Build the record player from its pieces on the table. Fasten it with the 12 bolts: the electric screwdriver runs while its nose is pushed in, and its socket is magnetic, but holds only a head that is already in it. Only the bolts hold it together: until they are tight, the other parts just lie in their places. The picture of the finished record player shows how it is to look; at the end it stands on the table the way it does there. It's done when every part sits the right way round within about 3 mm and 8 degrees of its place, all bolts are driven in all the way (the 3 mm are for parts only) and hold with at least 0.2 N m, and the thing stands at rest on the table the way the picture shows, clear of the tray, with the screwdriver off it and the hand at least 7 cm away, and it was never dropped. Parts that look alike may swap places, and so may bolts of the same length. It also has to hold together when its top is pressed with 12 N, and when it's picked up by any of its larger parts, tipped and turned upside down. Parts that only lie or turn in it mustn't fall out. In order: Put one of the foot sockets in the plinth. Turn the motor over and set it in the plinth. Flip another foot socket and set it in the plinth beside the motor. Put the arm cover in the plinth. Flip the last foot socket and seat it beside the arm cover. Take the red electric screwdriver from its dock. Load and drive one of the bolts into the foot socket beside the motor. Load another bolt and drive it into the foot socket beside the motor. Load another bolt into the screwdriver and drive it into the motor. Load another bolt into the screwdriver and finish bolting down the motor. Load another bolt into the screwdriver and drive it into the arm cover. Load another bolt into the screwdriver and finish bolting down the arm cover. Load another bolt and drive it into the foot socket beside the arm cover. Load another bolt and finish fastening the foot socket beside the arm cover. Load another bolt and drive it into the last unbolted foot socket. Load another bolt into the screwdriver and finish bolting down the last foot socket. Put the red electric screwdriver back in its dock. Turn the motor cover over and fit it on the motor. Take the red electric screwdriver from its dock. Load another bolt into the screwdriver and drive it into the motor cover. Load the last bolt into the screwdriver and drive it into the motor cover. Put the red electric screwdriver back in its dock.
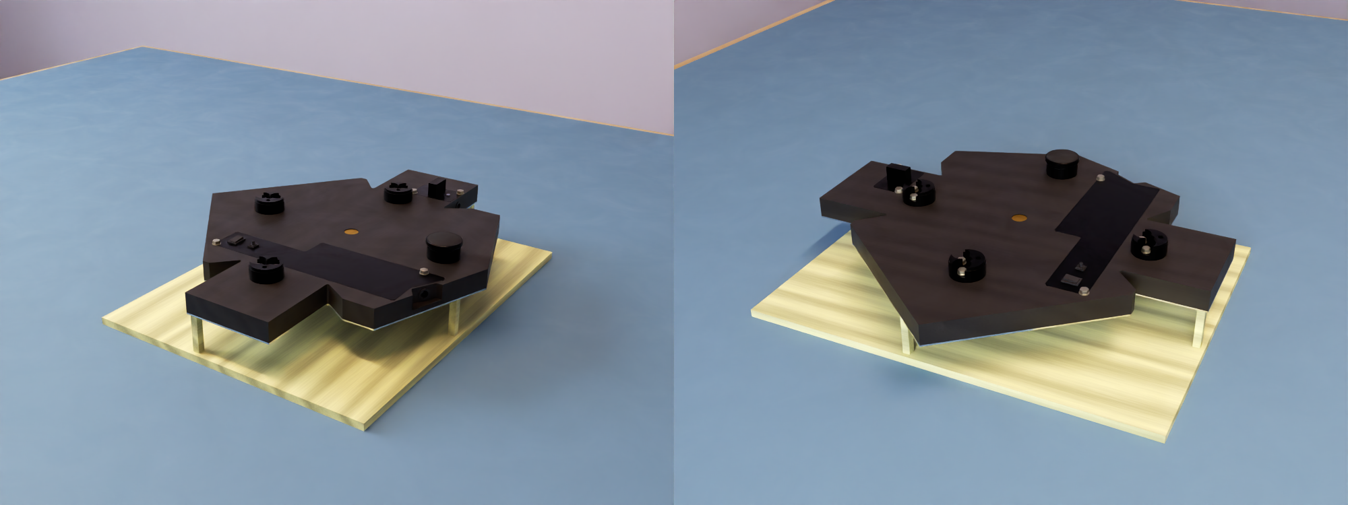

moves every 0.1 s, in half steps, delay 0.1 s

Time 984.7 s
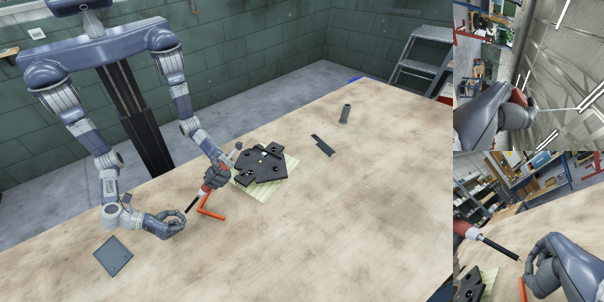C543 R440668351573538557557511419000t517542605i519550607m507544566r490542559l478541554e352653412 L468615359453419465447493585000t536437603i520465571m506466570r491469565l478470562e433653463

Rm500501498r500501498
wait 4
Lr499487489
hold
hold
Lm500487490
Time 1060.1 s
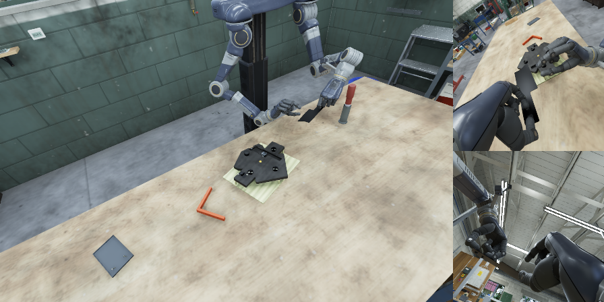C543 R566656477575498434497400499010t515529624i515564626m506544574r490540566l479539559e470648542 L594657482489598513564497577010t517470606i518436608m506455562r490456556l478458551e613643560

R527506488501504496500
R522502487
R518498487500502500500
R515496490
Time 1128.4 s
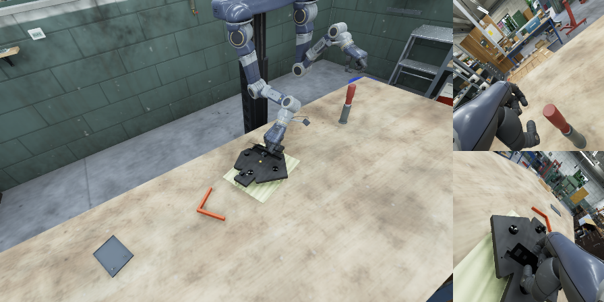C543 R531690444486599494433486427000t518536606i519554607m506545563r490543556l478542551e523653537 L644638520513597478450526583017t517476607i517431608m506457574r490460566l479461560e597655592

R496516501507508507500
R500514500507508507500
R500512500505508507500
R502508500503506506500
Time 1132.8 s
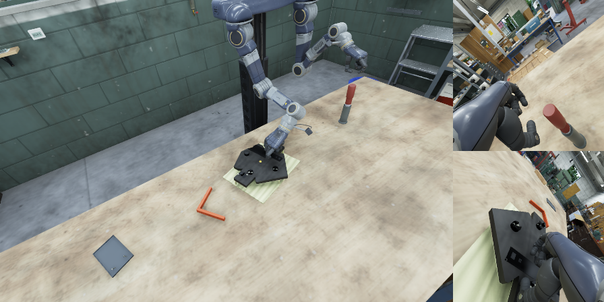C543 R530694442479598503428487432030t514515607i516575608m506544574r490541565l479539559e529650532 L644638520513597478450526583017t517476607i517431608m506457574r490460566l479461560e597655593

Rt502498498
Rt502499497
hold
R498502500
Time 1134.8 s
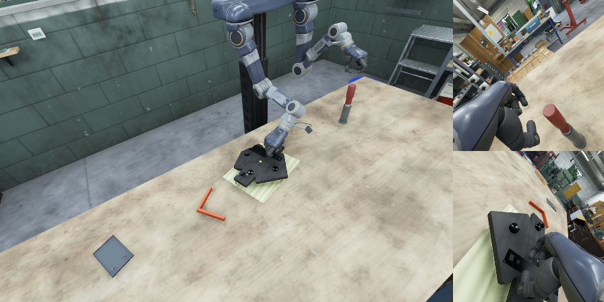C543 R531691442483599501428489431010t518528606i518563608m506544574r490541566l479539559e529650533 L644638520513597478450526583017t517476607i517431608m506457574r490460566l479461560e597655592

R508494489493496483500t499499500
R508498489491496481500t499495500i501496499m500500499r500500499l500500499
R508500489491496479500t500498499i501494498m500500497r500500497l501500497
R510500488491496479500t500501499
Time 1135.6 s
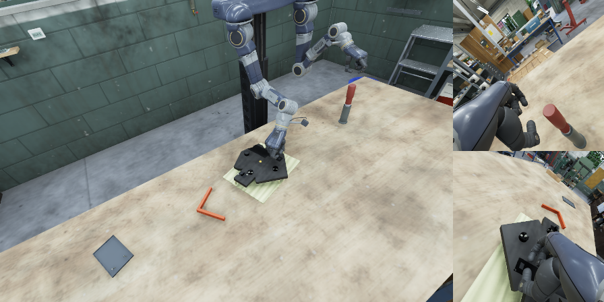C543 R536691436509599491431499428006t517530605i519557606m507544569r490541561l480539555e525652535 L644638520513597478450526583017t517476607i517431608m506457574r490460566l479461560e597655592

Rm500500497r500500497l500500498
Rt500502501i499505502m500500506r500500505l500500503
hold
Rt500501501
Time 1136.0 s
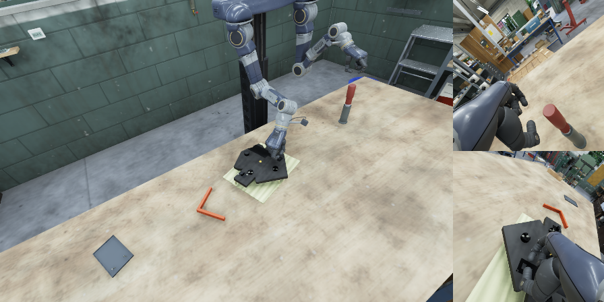C543 R537691436510599490431500428005t517532606i518561607m507543572r491540563l479539556e525652535 L644638520513597478450526583017t517476607i517431608m506457574r490460566l479461560e597655592

Rl500500502
Rr500500501l500500502
R498502500
R498506500
R498510500l500500501
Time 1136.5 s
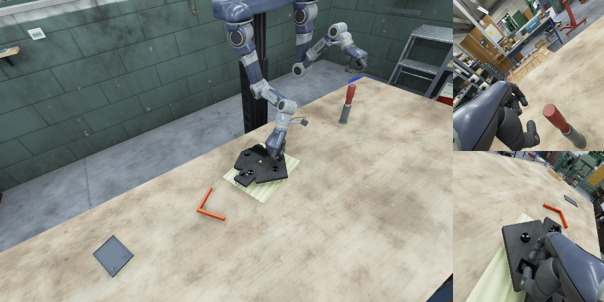C543 R536691436510599490431500428005t517533606i518562608m507544574r490540565l479539559e525652535 L644638520513597478450526583017t517476607i517431608m506457574r490460566l479461560e597655592

R498512500
R498512502
R500508502
R500504502500498500500
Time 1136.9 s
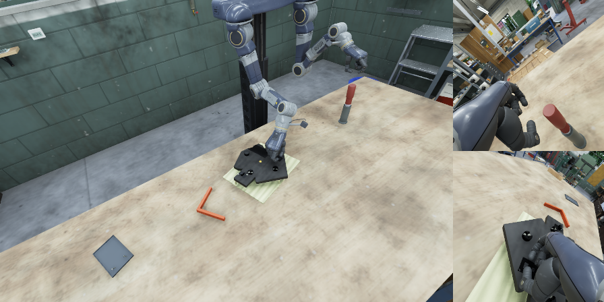C543 R536694436510599490431500428005t517533606i518562608m507544574r490540566l479539560e524652535 L644638520513597478450526583017t517476607i517431608m506457574r490460566l479461560e597655592

hold
hold
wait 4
R500502502
hold
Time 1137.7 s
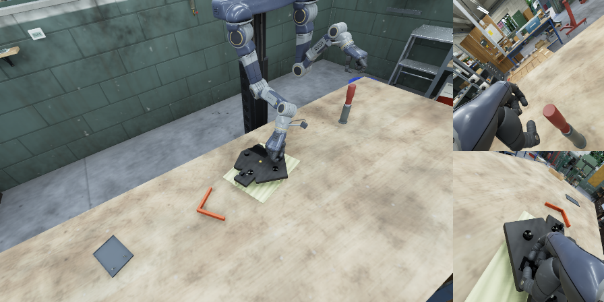C543 R536695436510599491431500427005t517533606i518562608m507544574r490540566l479539560e524652535 L644638520513597478450526583017t517476607i517431608m506457574r490460566l479461560e597655592

R498504500
R498504500t500504500i500495500
hold
hold
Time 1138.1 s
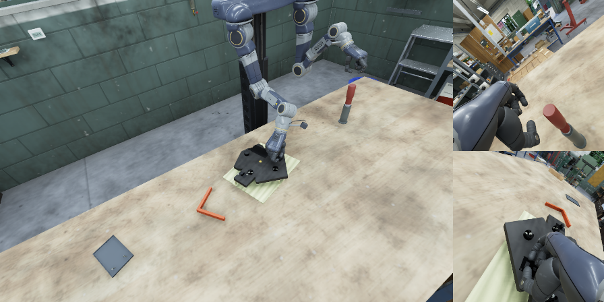C543 R537695436510599490431500427003t517534606i518560608m507544574r490540566l479539560e524652535 L644638520513597478450526583017t517476607i517431608m506457574r490460566l479461560e597655592

Rt500498500i500495500
R498504500i500499500
Rt501500499i501498499l500500499
Rt501504498i501498498m500500497r500500497l500500497
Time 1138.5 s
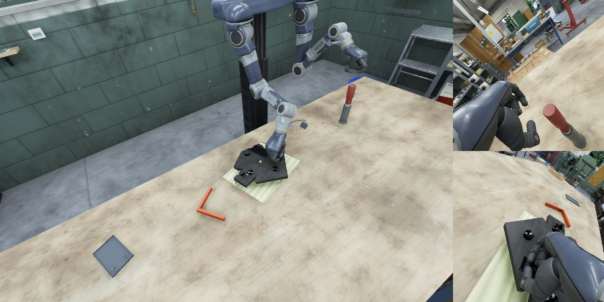C543 R536695436510599490431500427002t517533606i519556608m507544574r490540566l479539560e524652535 L644638520513597478450526583017t517476607i517431608m506457574r490460566l479461560e597655592

R500504502
Ri500497499m500500497
R498506502t500503499m500500497r500500497l501501498
Rm500500497l501501498
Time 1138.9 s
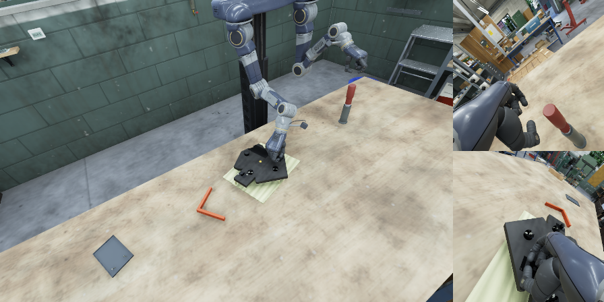C543 R537695436510599490431500427001t517534606i519557607m507544571r491540563l479539557e524652535 L644638521513597478450526583017t517476607i517431608m506457574r490460566l479461560e597655592

R498506502m500500497r500500497l501501498
Rm500500497r499500497l500500498
R498504502m500500497l500500498
Rr500501498
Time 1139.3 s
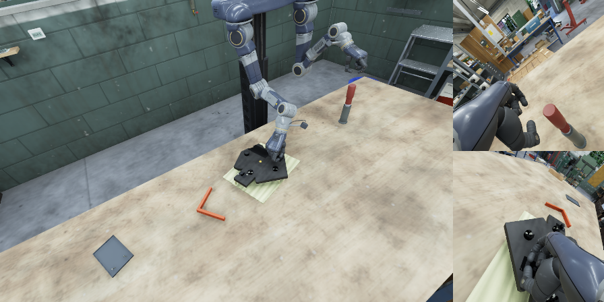C543 R537695436510599490431500427001t517534606i519557607m507544567r490540559l479540554e524652535 L644638520513597478450526583017t517476607i517431608m506457574r490460566l479461560e597655592

Rm500501498l500501499
Rl500501499
Rr499501499
Rr499501499
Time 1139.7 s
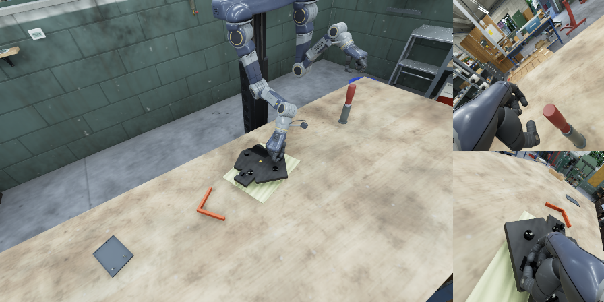C543 R537695436510599490431500427002t517534606i519557607m507545564r490541558l479541552e524652535 L644638520513597478450526583017t517476607i517431608m506457574r490460566l479461560e597655592

Re472506490
hold
hold
hold
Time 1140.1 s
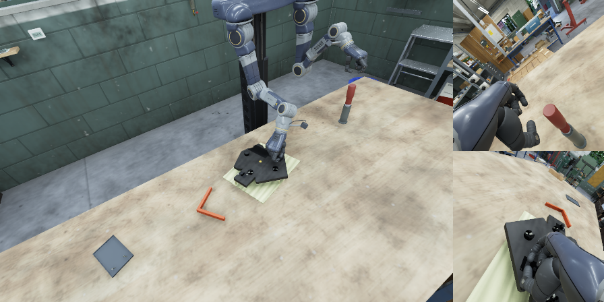C543 R537695436510599490431500427002t517534606i518557608m507545564r490542557l478541552e521653534 L644638520513597478450526583017t517476607i517431608m506457574r490460566l479461560e597655592

hold
hold
hold
hold
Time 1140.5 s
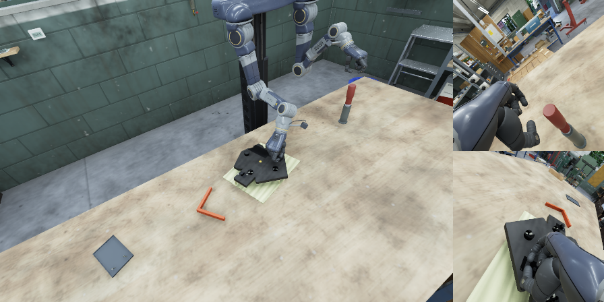C543 R537695436510599490431500427002t517534606i518557608m507545564r490542557l478541552e521653534 L644638520513597478450526583017t517476607i517431608m506457574r490460566l479461560e597655593

hold
hold
hold
hold
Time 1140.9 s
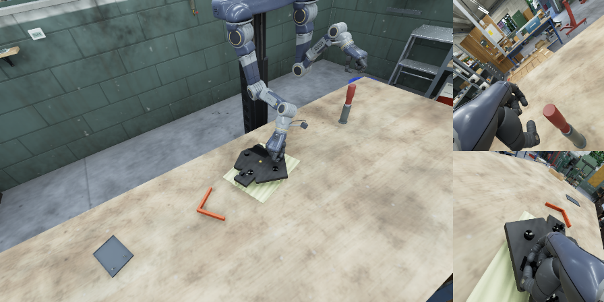C543 R537695436510599490431500427002t517534606i518557608m507545564r490542557l478541552e521653534 L644638520513597478450526583017t517476607i517431608m506457574r490460566l479461560e597655593

hold
hold
R496504503
hold
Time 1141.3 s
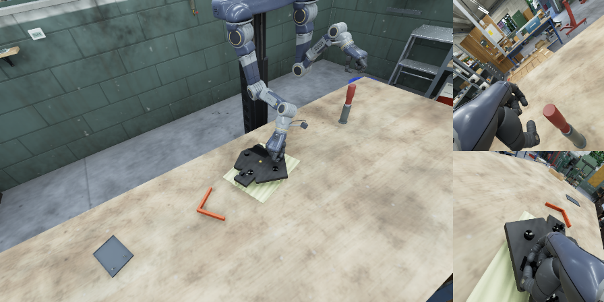C543 R537695436510599490431500427002t517534606i518557608m507545564r490542557l478541552e521653534 L644638520513597478450526583017t517476607i517431608m506457574r490460566l479461560e597655593

hold
R494502501500498500500
hold
R496502501
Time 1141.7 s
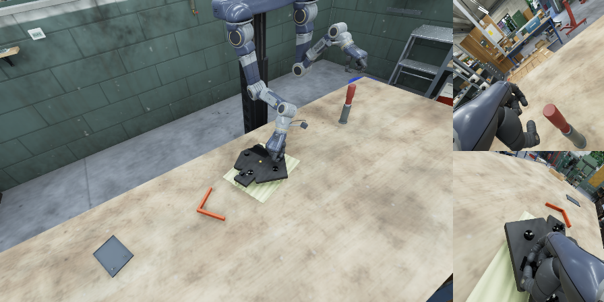C543 R537695436510599490432500427002t517534606i519557608m507545564r490542557l478541552e520653534 L644638520513597478450526583017t517476607i517431608m506457574r490460566l479461560e597655593

hold
R498502500
hold
R498502500500502500500
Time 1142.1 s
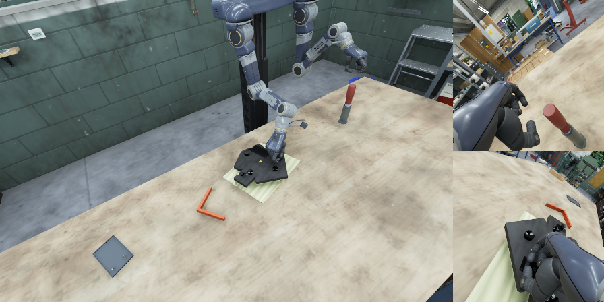C543 R537695436510599490432500427002t517534606i518557608m507545564r490542557l478541552e520653534 L644638520513597478450526583017t517476607i517431608m506457574r490460566l479461560e597655592

R500502502500504500500
R500502502502506500500
hold
R499504504
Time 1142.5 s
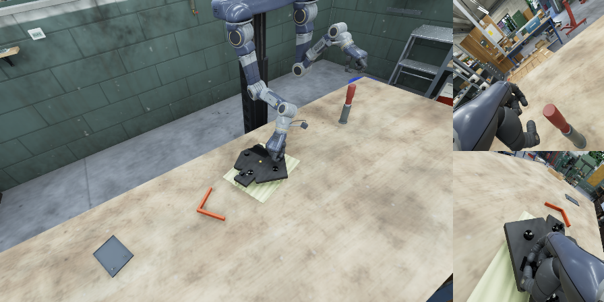C543 R537695436510599490430500429002t517534606i518557608m507545564r490542557l478541552e521653533 L644638520513597478450526583017t517476607i517431608m506457574r490460566l479461560e597655592

hold
R498504502500498500500
hold
hold
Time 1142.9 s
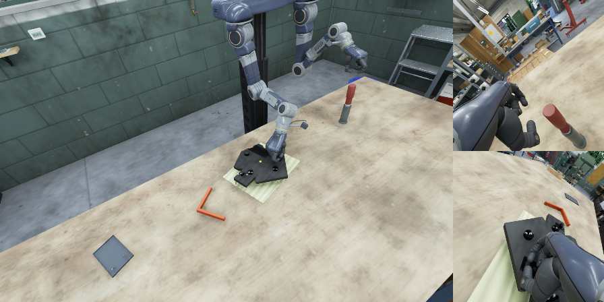C543 R537695436510599490430500428002t517534606i518557608m507545564r490542557l478541552e521653534 L644638520513597478450526583017t517476607i517431608m506457574r490460566l479461560e597655593

hold
hold
hold
hold
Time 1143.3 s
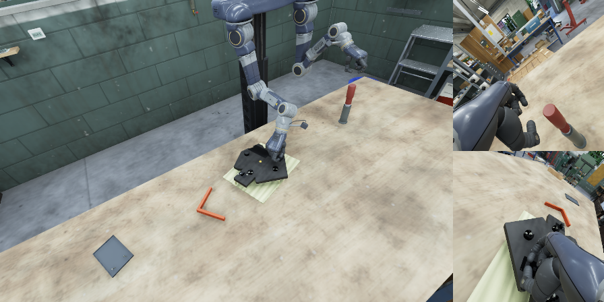C543 R537695436510599490430500428002t517534606i518557608m507545564r490542557l478541552e521653534 L644638520513597478450526583017t517476607i517431608m506457574r490460566l479461560e597655593

hold
hold
hold
hold
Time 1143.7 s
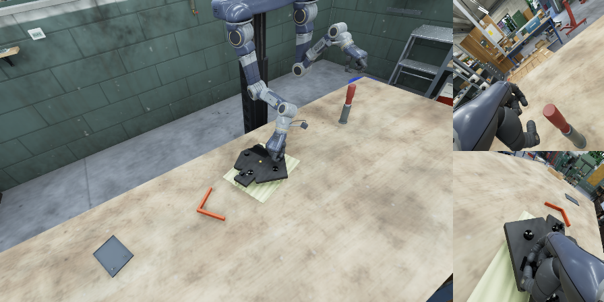C543 R537695436510599490430500428002t517534606i518557608m507545564r490542557l478541552e521653534 L644638520513597478450526583017t517476607i517431608m506457574r490460566l479461560e597655592

hold
hold
hold
hold
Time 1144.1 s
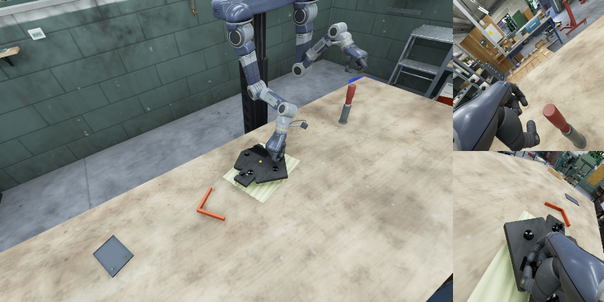C543 R537695436510599490430500428002t517534606i518557608m507545564r490542557l478541552e521653534 L644638520513597478450526583017t517476607i517431608m506457574r490460566l479461560e597655592

hold
hold
hold
hold
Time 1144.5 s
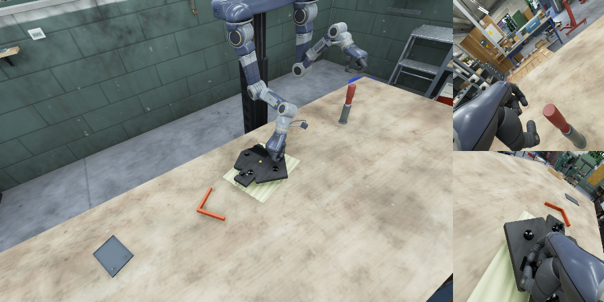C543 R537695436510599490430500428002t517534606i518557608m507545564r490542557l478541552e521653534 L644638520513597478450526583017t517476607i517431608m506457574r490460566l479461560e597655592

hold
hold
hold
hold
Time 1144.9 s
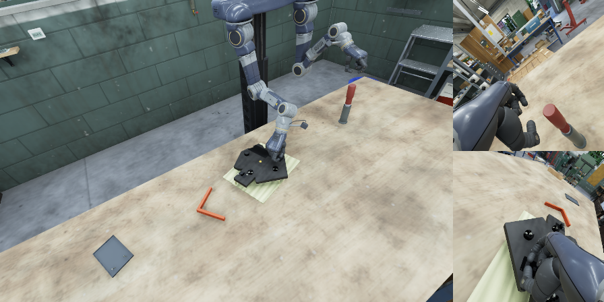C543 R537695436510599490430500428002t517534606i518557608m507545564r490542557l478541552e521653534 L644638520513597478450526583017t517476607i517431608m506457574r490460566l479461560e597655592

hold
Rt501502500i501497499
Rt500501500i500499500
Rt500499500i500501500
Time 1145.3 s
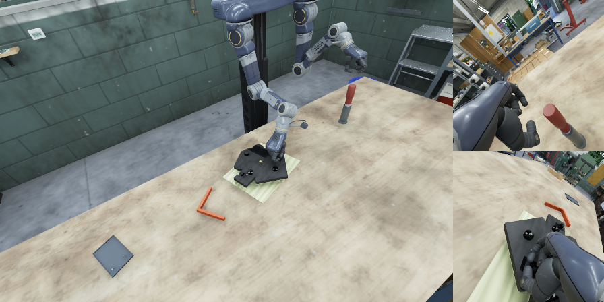C543 R537695436510599490430500428002t517534606i519557608m507545564r490542557l478541552e521653534 L644638520513597478450526583017t517476607i517431608m506457574r490460566l479461560e597655592

Rt500497500i500503500
Ri500503500
R498504502
Ri499502501
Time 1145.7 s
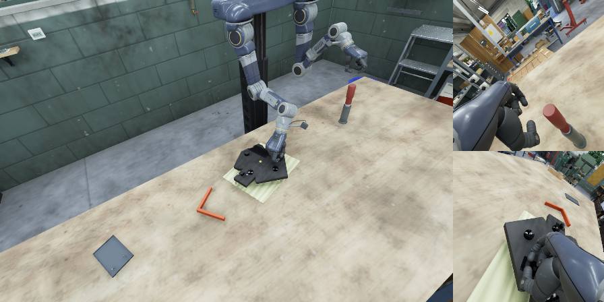C543 R537695436510599490430500428004t517533605i519558607m507545564r490542557l478541552e521653534 L644638520513597478450526583017t517476607i517431608m506457574r490460566l479461560e597655592

Rt500498501i499502501
Rt500497501i499503501
hold
Rt500497502i499503502
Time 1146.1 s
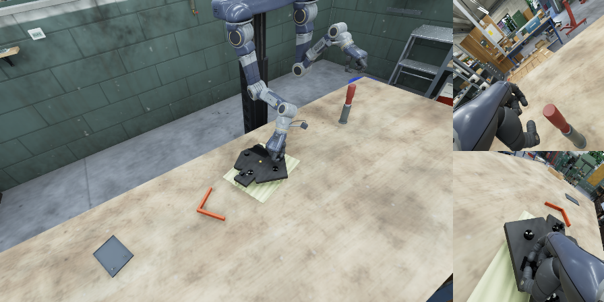C543 R537695436510599490430500428004t517533605i518559606m507545564r490542557l478541552e521653534 L644638520513597478450526583017t517476607i517431608m506457574r490460566l479461560e597655592

Rt500497502
Rt500496502
R498500502i499503502
R498492502
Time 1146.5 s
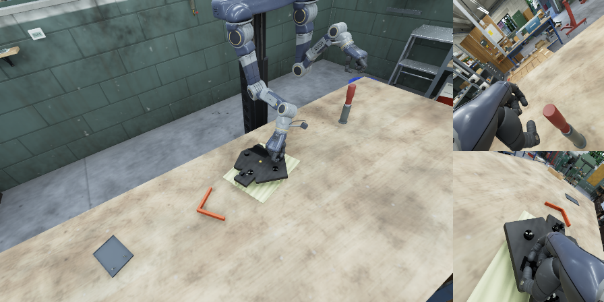C543 R537695436510599490430500428005t517532605i518560607m507545564r490542557l478541552e521653534 L644638520513597478450526583017t517476607i517431608m506457574r490460566l479461560e597655593

R500476502i499503502
R500456502t500500501i500501500m499499510r500498509l500498507
R498450502t500502499i500497498m499499509r500498508
R498458502t501504498i501495497m500499504r500500504l501499503
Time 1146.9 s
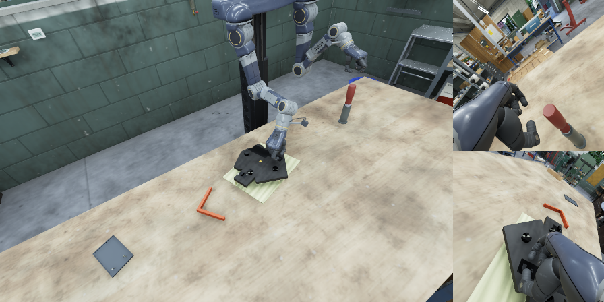C543 R537689436510599490430500428009t517529607i518562609m506544569r490540561l478540555e522653533 L644638520513597478450526583017t517476607i517431608m506457574r490460566l479461560e597655592

R498474502t500501500i500500499m500500499r500501500l501500500
Rt500502500m500500502r500500502l500500501
Rm500500502r500500502
Rt500501500i500501501m500500502r500500502l500500502
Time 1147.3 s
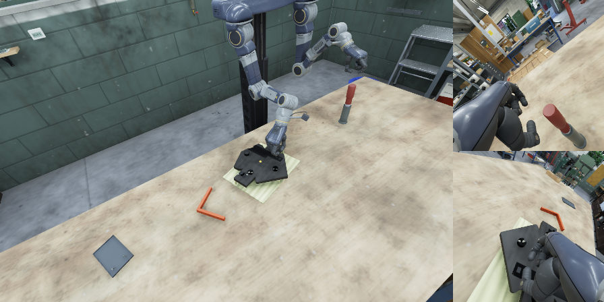C543 R537684436510599490430500428006t517532606i518562607m506543572r490540565l479539558e523652532 L644638520513597478450526583017t517476607i517431608m506457574r490460566l479461560e597655593

Rm500500502r500500501
hold
Rm500500501
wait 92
R498492502
R499480504498498500500
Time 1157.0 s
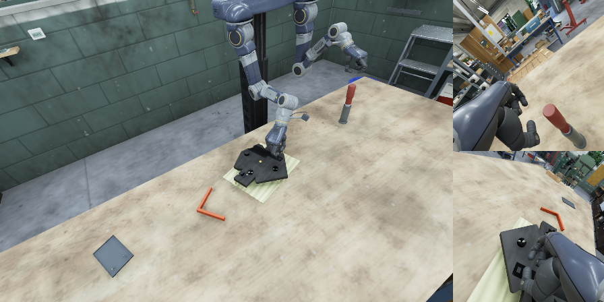C543 R536684436510599490430500428005t517532606i518562608m506543574r490540566l479539560e523652532 L644638520513597478450526583017t517476607i517431608m506457574r490460566l479461560e597655593

R501462506498494500500
R503444508498488500500
R503426510494482503500
R504410512492476503500
